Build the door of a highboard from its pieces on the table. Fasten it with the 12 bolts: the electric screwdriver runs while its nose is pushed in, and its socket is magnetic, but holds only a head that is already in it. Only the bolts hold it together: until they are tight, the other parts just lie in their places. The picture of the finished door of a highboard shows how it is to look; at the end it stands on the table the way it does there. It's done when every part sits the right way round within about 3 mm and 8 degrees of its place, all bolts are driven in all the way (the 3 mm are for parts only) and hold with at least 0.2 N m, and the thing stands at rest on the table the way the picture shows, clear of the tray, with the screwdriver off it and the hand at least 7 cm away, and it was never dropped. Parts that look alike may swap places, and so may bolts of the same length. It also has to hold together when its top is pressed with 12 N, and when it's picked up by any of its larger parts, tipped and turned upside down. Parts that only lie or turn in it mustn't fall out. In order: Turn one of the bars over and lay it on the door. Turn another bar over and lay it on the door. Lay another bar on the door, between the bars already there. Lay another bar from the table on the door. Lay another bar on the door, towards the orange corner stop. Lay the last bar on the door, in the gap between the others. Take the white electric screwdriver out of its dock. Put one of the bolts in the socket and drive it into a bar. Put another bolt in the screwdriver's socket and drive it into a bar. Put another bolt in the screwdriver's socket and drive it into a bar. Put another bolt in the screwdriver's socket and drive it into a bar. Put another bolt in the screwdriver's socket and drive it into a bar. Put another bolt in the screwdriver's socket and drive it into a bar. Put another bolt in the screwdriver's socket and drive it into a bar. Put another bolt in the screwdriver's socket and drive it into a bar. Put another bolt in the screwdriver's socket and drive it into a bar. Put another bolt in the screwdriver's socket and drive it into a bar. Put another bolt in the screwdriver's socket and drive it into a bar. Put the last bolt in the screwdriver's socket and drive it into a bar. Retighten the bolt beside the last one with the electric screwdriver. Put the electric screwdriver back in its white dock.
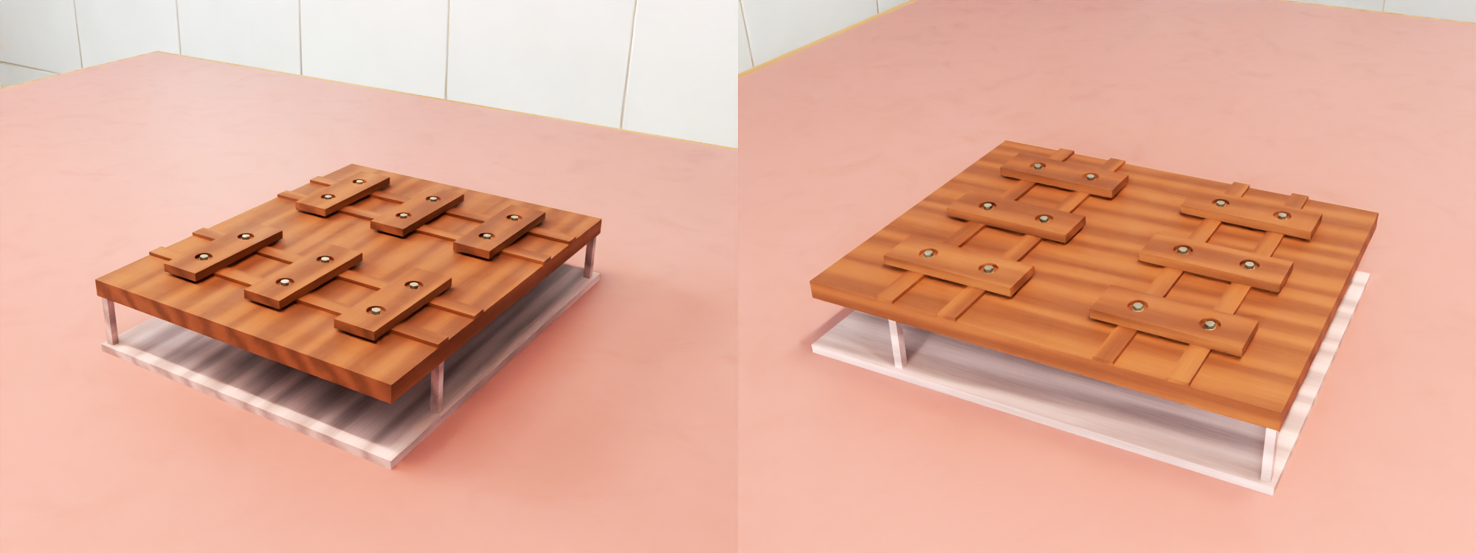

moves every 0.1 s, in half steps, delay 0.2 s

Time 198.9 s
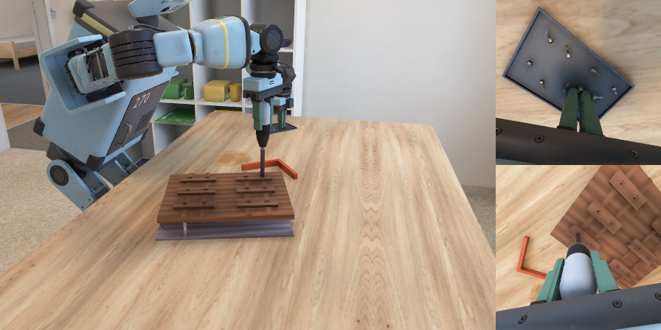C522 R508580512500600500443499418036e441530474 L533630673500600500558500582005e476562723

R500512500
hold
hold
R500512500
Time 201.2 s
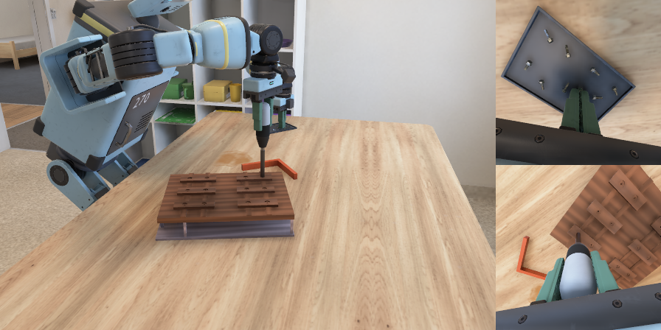C522 R508581512500600500443499418036e441530474 L533631673500600500558500582002e477562723

hold
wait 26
R502510500 L502496498
R502504500 L502484500
R500496500 L500468496496496500500
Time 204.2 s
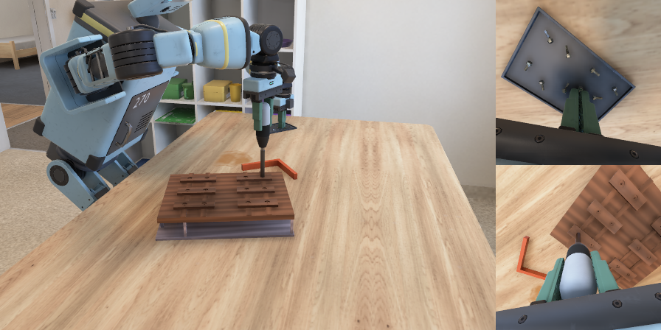C522 R508581512500600500443499418036e441530474 L533631673500600500557500582003e477562723

R500488500 L497454486490486505500
R501478506 L491446469481474510500
R502466522 L486444445472460517500
R502462544 L480448426464450524500
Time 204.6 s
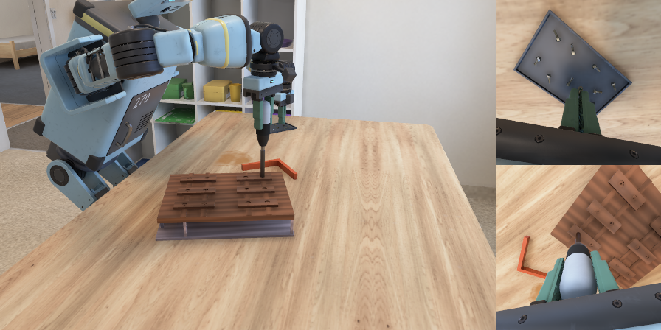C522 R508579512499600500443499418036e441529474 L533623670498600495551506586003e476560724

R505466566 L477458412463448528500
R509466584e532472541 L476468402463448534500e511504489
R509466592 L475474394464448538500
R509464592 L475478392466450542500
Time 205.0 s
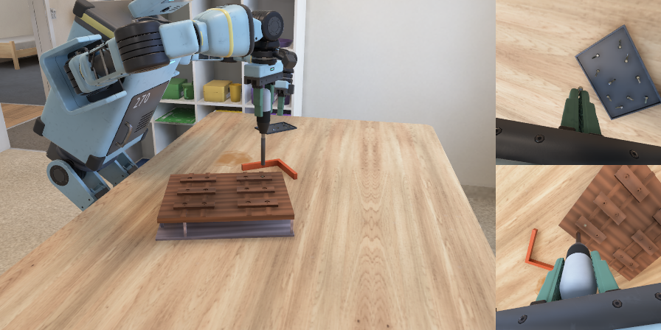C522 R509572523500600500443500418036e447524481 L528612653487593466513535593003e478560722

R507464592 L473480392466454546500
R508462594e533472563 L475478392467458550500e520522478
R508464594 L473478392469460553500
R507464592 L473476394471464555500
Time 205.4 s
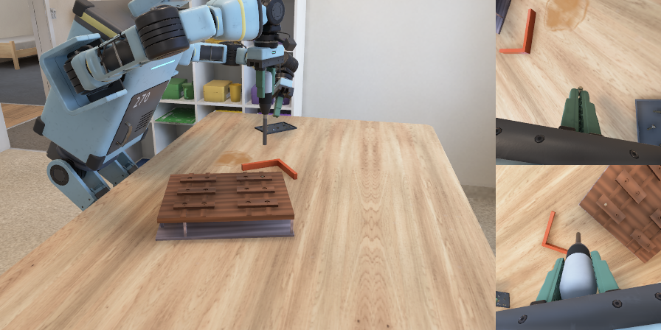C522 R511564544499600500443499418036e455518494 L523607629477575438465553577003e482564717

R507462592 L473476394472468559500
R507466588 L473476394474472561500
R508470580e517478571 L473476394474476563500e520540458
R507476566 L476476400476480563500
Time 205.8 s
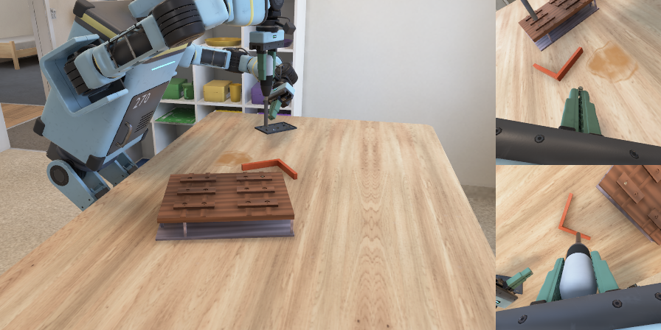C522 R512556564499600500443499418036e462514511 L517601606469547418426542552003e486572710

R505482546 L479478408478484559500
R503490526 L482484423481490550500
R501494510 L487488447486494536500
L493492469492496521500
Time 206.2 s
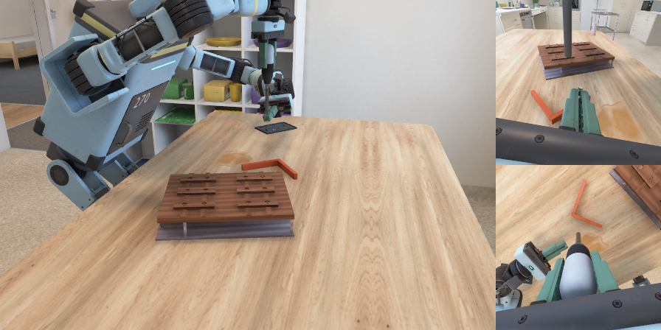C522 R513552577499600500443499418036e464511521 L512596584466517408407511536003e490582699

hold
hold
L498500500500500500500
L498500500
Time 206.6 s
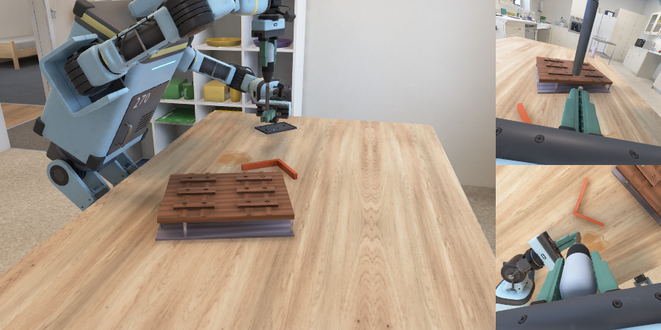C522 R514551578500600500443500418036e464511521 L511595579466508406406500534003e490585697

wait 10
R498498500
R494502505
R491506507
R491508507
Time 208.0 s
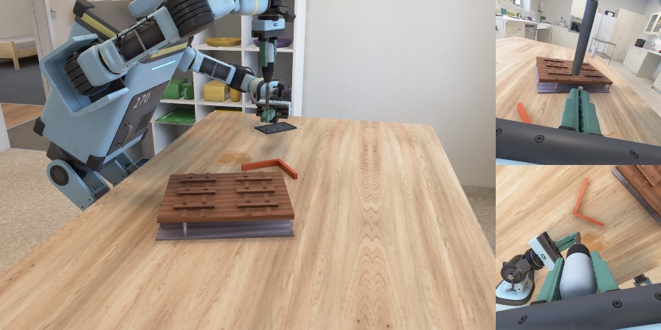C522 R513552578500600500443500418036e464511521 L511595579466508406406500534003e490585697

R493506507
R494508505
R498510502
R500512500
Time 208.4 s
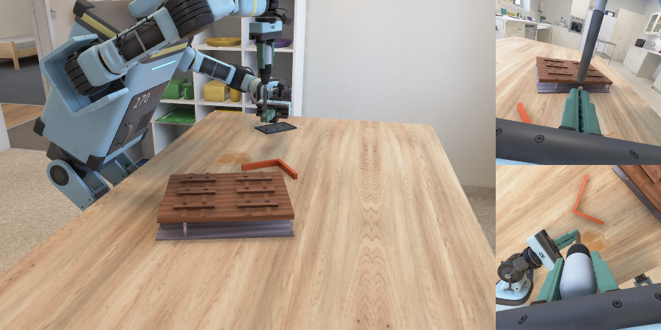C522 R511554579500600500443500418036e464512520 L511595579466508406406500534003e490585697

R500512500
R500512500 L500498500
R500514500
R500510500
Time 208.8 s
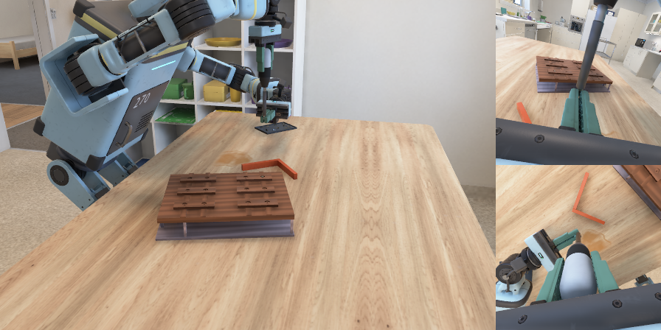C522 R511556579500600500443499418036e464513520 L511595579466508406406500534003e490585697

R500508500
hold
hold
R500502500 L500494500498500500509
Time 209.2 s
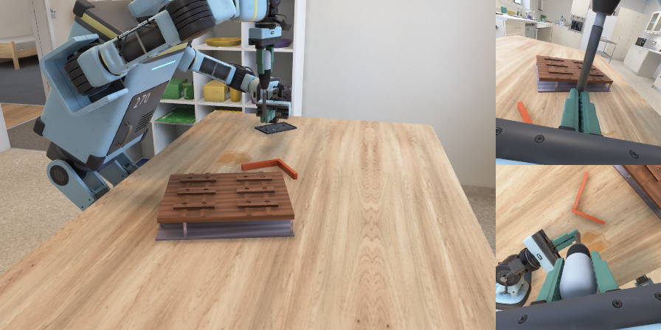C522 R511557579499600500443499418036e464514520 L511595579466508406406500534003e490585697

L500496498
L500496500
hold
hold
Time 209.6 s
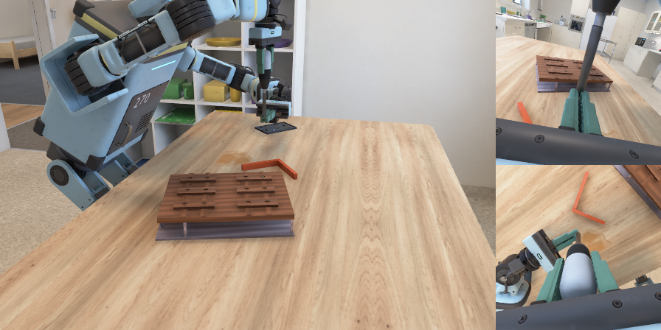C522 R511557579500600500443499418036e464513520 L511595579466508406406500534003e490585696

hold
hold
hold
hold
